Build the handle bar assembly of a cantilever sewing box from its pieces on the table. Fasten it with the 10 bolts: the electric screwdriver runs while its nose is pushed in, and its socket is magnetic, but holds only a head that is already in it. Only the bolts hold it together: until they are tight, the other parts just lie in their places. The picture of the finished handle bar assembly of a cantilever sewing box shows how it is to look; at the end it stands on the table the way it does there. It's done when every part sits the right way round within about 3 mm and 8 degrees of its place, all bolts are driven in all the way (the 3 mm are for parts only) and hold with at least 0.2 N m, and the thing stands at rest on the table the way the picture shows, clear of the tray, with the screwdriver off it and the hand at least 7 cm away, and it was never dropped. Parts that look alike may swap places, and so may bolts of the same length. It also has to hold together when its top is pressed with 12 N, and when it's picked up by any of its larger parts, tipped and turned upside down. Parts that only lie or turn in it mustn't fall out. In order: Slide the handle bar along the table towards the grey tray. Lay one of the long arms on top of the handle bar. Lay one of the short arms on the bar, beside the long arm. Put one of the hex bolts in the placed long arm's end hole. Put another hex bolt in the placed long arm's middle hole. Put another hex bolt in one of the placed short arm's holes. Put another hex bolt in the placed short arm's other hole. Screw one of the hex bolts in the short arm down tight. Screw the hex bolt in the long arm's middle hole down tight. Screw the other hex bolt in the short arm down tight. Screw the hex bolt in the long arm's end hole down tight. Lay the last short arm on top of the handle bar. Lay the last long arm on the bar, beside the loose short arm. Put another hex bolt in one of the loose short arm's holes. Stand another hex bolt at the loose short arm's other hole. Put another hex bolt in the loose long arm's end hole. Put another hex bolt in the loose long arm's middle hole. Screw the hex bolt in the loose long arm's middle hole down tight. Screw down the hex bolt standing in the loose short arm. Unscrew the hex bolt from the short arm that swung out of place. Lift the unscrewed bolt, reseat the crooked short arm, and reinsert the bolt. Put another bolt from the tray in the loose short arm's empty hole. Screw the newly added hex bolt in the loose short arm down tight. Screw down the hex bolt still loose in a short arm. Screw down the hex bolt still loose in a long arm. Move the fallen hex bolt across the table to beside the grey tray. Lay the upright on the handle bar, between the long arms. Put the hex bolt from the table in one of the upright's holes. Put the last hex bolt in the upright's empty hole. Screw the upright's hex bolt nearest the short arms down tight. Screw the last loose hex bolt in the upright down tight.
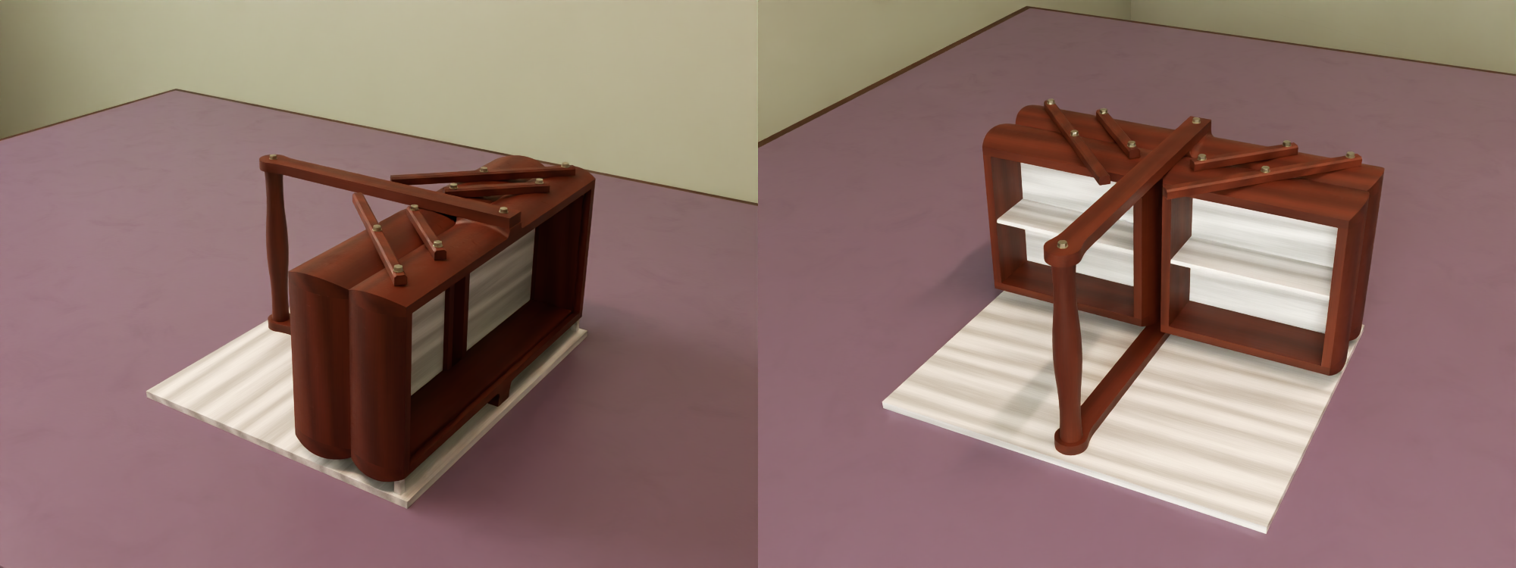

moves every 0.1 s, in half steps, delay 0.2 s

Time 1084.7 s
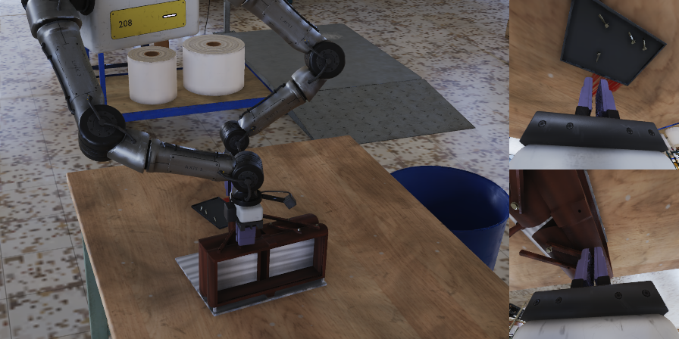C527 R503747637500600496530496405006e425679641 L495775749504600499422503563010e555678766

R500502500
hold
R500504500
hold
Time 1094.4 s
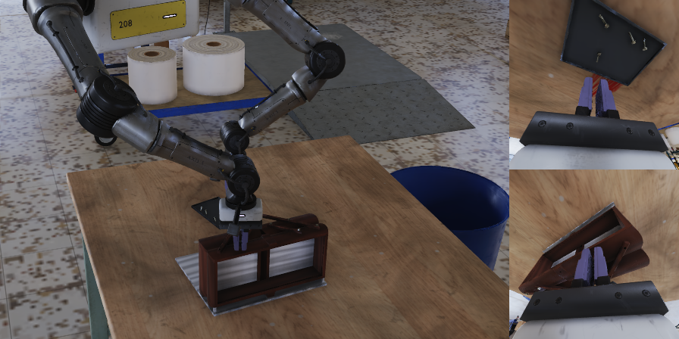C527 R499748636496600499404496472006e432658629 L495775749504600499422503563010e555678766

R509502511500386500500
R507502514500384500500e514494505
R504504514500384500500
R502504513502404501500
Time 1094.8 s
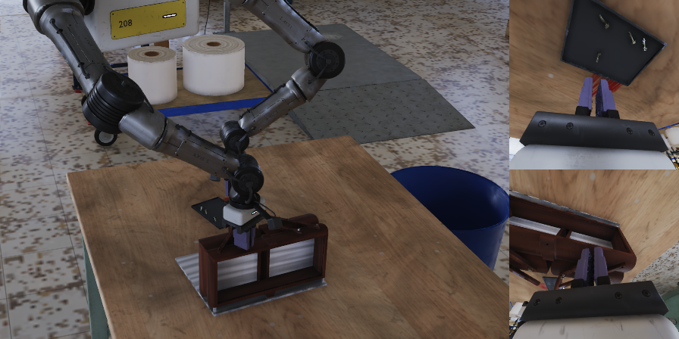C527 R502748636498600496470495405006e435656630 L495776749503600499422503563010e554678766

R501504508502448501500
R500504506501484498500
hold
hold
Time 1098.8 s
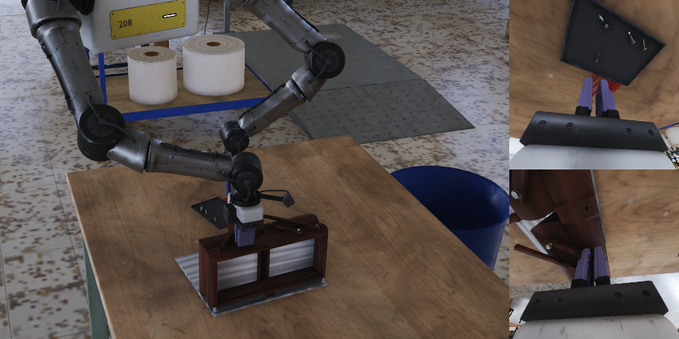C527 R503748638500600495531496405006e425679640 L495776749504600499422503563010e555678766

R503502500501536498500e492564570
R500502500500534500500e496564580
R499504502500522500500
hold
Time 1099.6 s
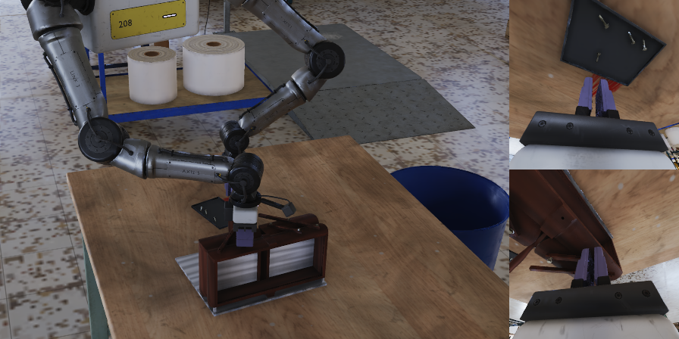C527 R502748637499600496500496400006e424690653 L495775749504600499422503563010e554678766

R500500503
R502498501e501506511
hold
R500496500e502506513
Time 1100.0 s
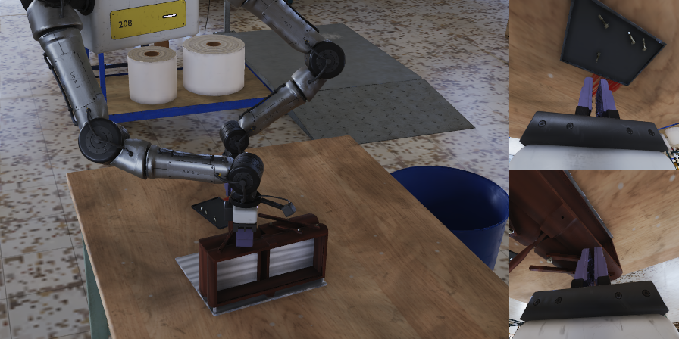C527 R502748637499600496501496400006e424691655 L495775749503600499422503563010e555678766

R500494500
Re502506510
hold
hold
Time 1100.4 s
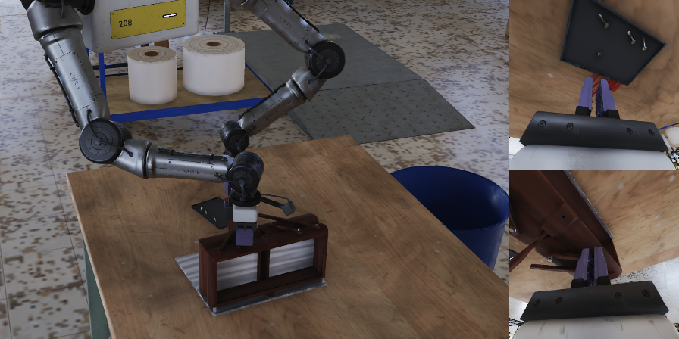C527 R502747637500600496501496400006e424692657 L495776749503600499422503563010e554678766

hold
hold
hold
hold
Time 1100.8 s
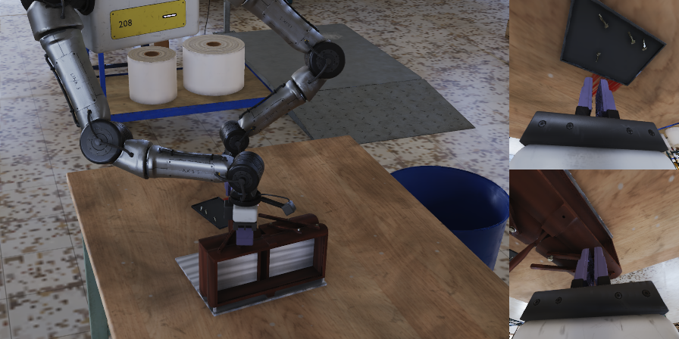C527 R502747637500600496501496400006e424693657 L495775749504600499422503563010e554678766

hold
hold
hold
hold
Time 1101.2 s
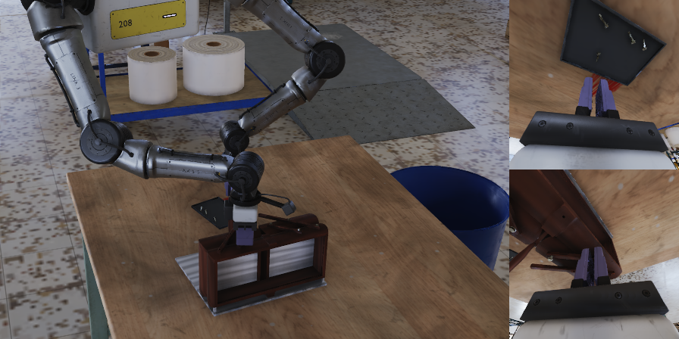C527 R502747637500600496501496400006e424693657 L495775749504600499422503563010e554678766

hold
hold
hold
hold
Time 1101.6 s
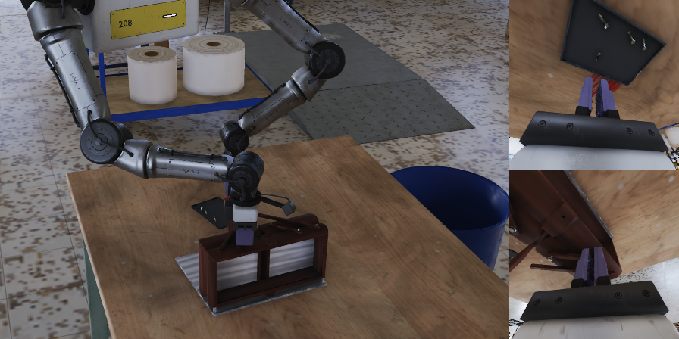C527 R502747637500600496501496400006e424693657 L495775749504600499422503563010e554678766

hold
hold
hold
hold
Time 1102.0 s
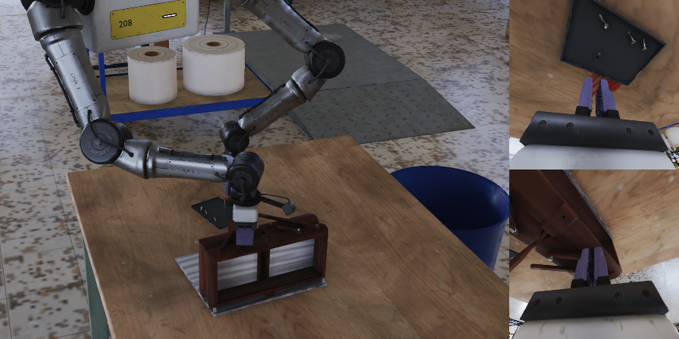C527 R502747637500600496501496400006e424693657 L495775749504600499422503563010e554678766

hold
hold
hold
hold
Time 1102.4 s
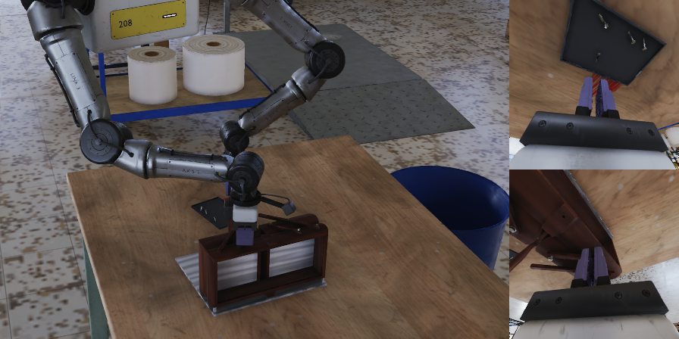C527 R502747637500600496501496400006e424693657 L495775749504600499422503563010e554678766

hold
hold
hold
hold
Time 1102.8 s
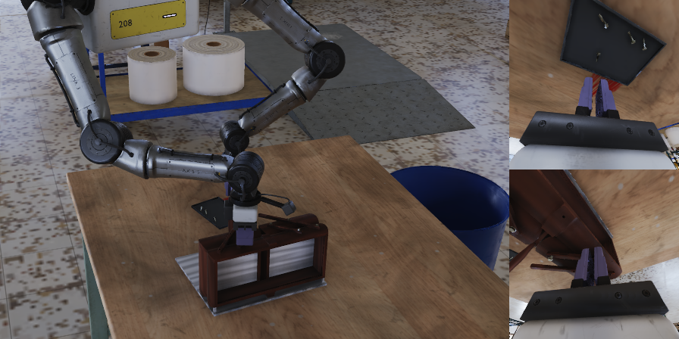C527 R502747637500600496501496400006e424693657 L495775749504600499422503563010e554678766

hold
hold
hold
hold
hold
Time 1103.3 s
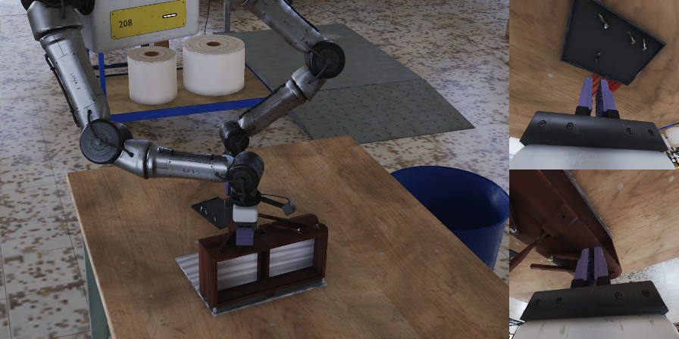C527 R502747637500600496501496400006e424693657 L495775749504600499422503563010e554678766

hold
hold
hold
hold
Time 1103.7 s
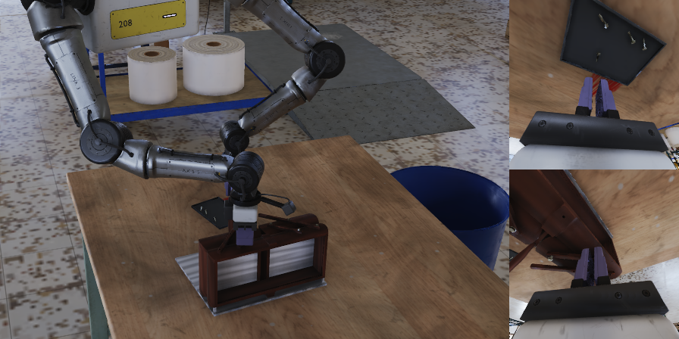C527 R502747637500600496501496400006e424693657 L495775749504600499422503563010e554678766

hold
hold
hold
hold
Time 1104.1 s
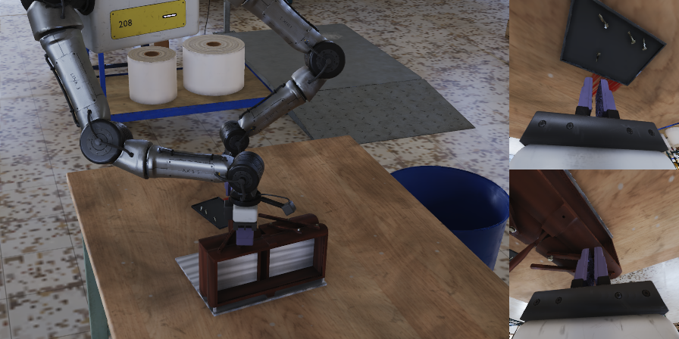C527 R502747637500600496501496400006e424693657 L495775749504600499422503563010e554678766

hold
hold
hold
hold
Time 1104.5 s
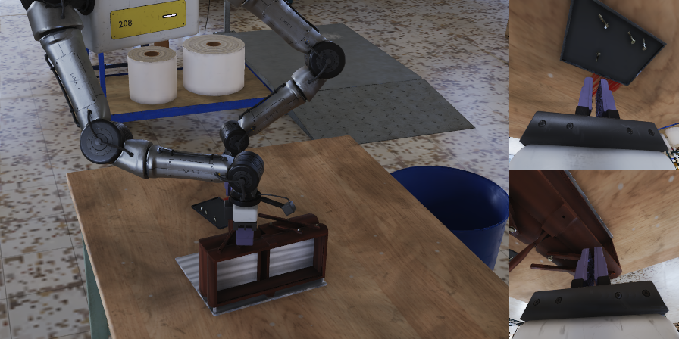C527 R502747637500600496501496400006e424693657 L495775749504600499422503563010e554678766

hold
hold
hold
hold
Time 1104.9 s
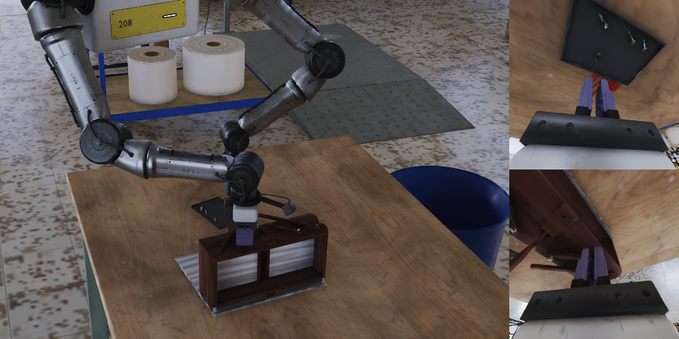C527 R502747637500600496501496400006e424693657 L495775749504600499422503563010e554678766

hold
hold
hold
hold
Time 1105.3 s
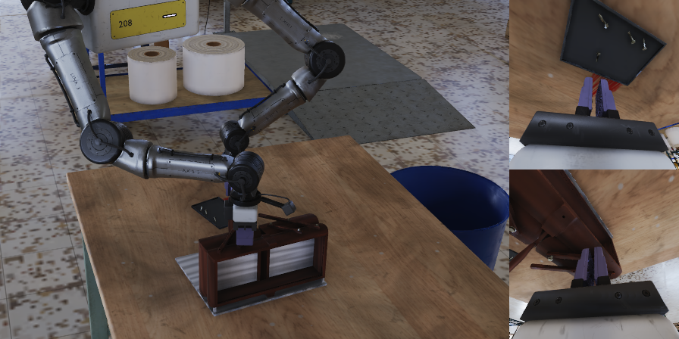C527 R502747637500600496501496400006e424693657 L495775749504600499422503563010e554678766

hold
hold
hold
hold
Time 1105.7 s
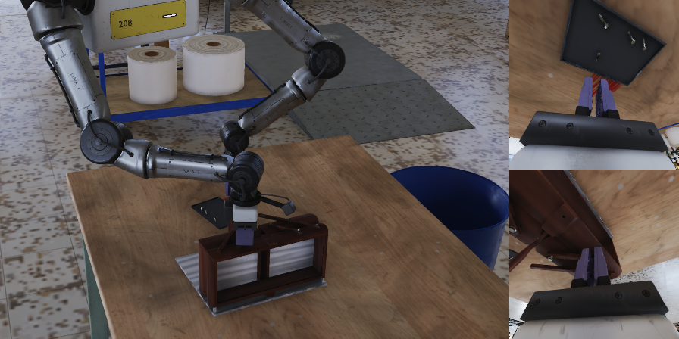C527 R502747637500600496501496400006e424693657 L495775749504600499422503563010e554678766

hold
hold
hold
hold
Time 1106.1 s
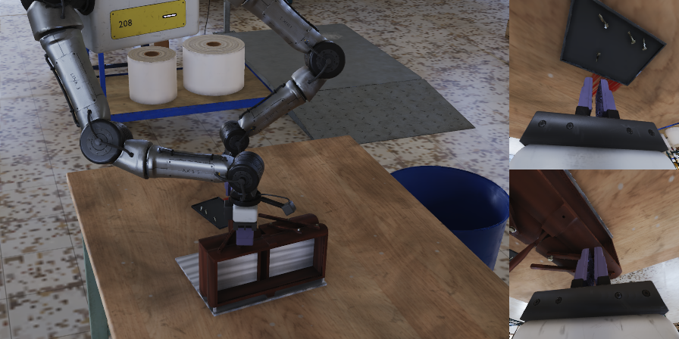C527 R502747637500600496501496400006e424693657 L495775749504600499422503563010e554678766

hold
hold
hold
hold
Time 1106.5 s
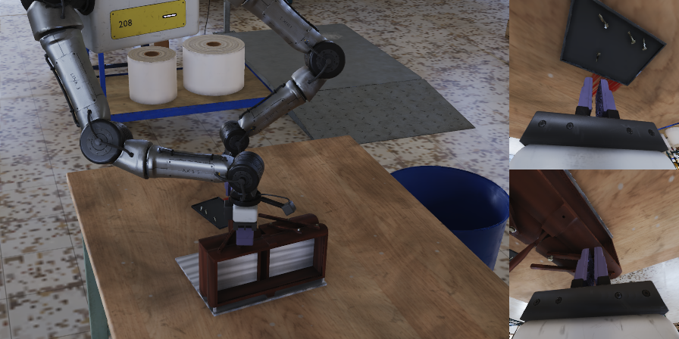C527 R502747637500600496501496400006e424693657 L495775749504600499422503563010e554678766

hold
hold
hold
hold
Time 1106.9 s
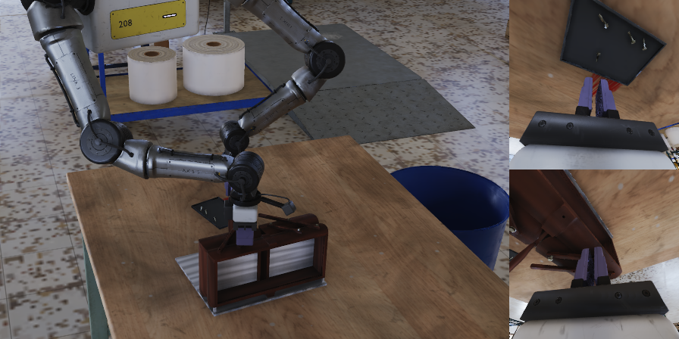C527 R502747637500600496501496400006e424693657 L495775749504600499422503563010e554678766

hold
hold
hold
hold
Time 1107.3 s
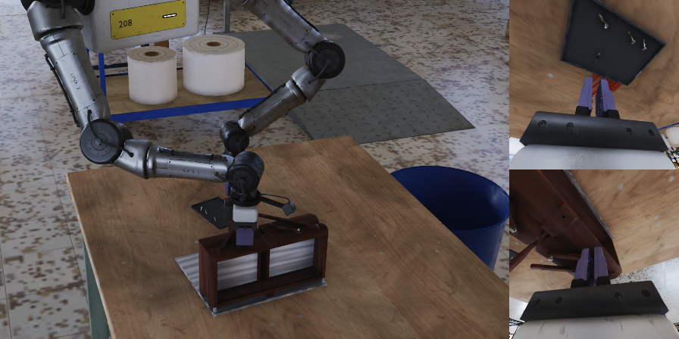C527 R502747637500600496501496400006e424693657 L495775749504600499422503563010e554678766

hold
hold
hold
hold
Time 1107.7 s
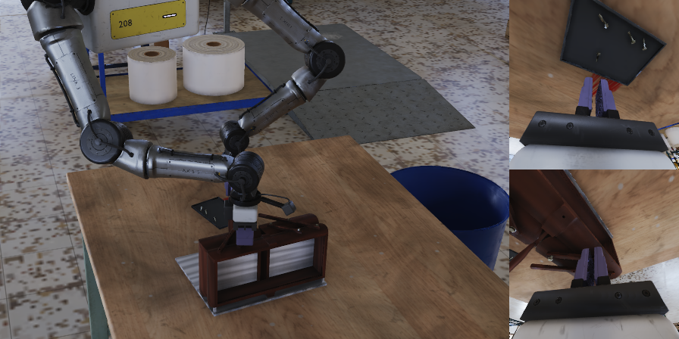C527 R502747637500600496501496400006e424693657 L495775749504600499422503563010e554678766

hold
hold
hold
hold
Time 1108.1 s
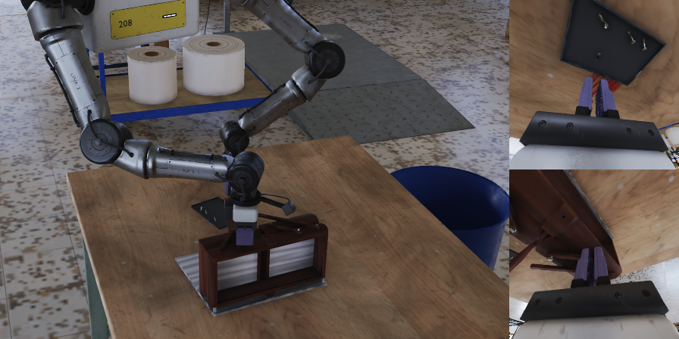C527 R502747637500600496501496400006e424693657 L495775749504600499422503563010e554678766

hold
hold
hold
hold
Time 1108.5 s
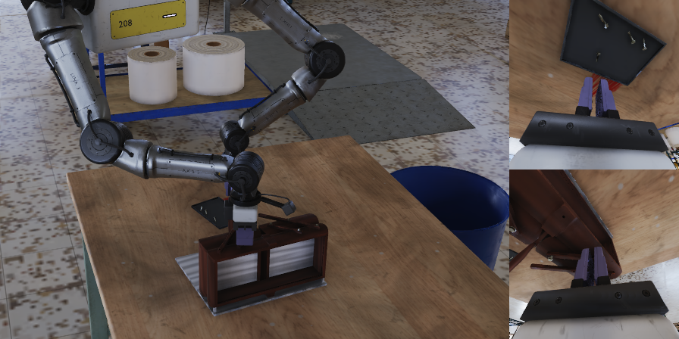C527 R502747637500600496501496400006e424693657 L495775749504600499422503563010e554678766

hold
hold
hold
hold
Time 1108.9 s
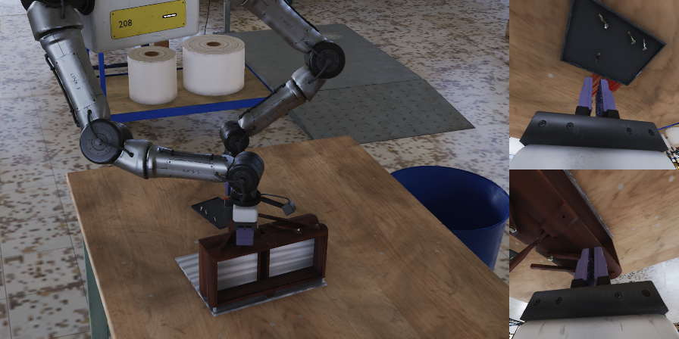C527 R502747637500600496501496400006e424693657 L495775749504600499422503563010e554678766

hold
hold
hold
hold
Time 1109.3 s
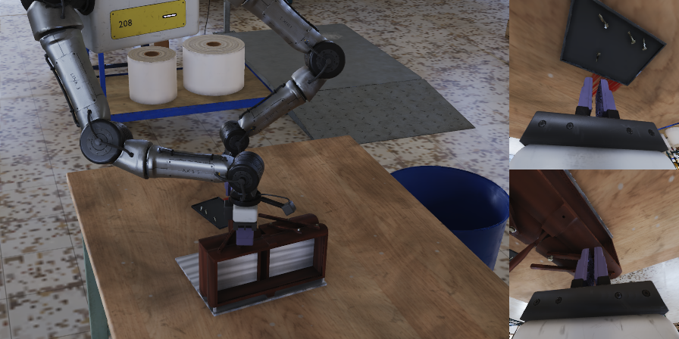C527 R502747637500600496501496400006e424693657 L495775749504600499422503563010e554678766

hold
hold
R498500499e502504507
hold
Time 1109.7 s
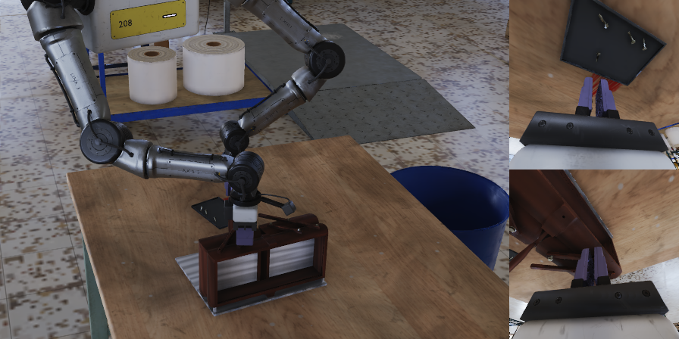C527 R502747637500600496501496400006e424693657 L495775749504600499422503563010e554678766

R500504500e502506513
R500506500
R500506500e504506514
R500502500500488500500e504508517
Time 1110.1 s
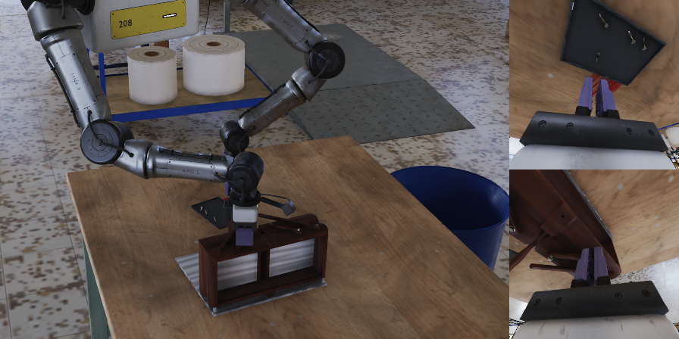C527 R502748637500600496501496400006e424694659 L495776749504600499422503563010e554678766

R499502504500460500500
R499502507500438500500
R498500506500432500500
R496500507500432500500
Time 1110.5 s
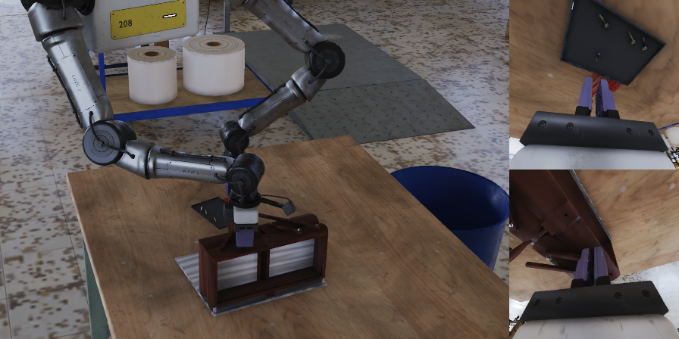C527 R503748637500600496521496402006e424694660 L495775749504600499422503563010e555678766

R495500506500430500500
R493500505500430500500
R493500502500432500500
R493500502499432502500e491486474
